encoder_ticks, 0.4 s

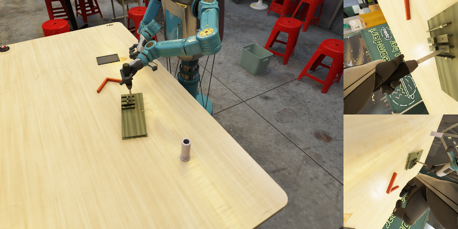R joints 35 10 -67 123 -22 -91 -30, 449 -12 118, 77 -45 -46, 37 89 -24, 3, tips 17 34 106, 18 60 108, 6 43 74. L joints 98 60 -110 115 6 -65 26, 604 356 181, 54 72 -43, -79 61 4, 0, tips 67 -96 78, 21 -31 72, 5 -29 60. Torso joints 255. Base. Camera 839 1181 833, -36 -61 -71, -87 50 1
2450,2160,1281,3451,1801,1017,1704,3,17,34,106,18,60,108,6,43,74,3163,2731,799,3357,2113,1309,2340,0,67,-96,78,21,-31,72,5,-29,60,255,0,0,2048

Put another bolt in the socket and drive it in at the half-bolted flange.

2450,2159,1281,3450,1801,1017,1703,3,17,34,106,18,60,108,6,43,74,3155,2726,796,3352,2101,1307,2345,0,65,-96,80,21,-31,65,5,-35,57,255,0,0,2048
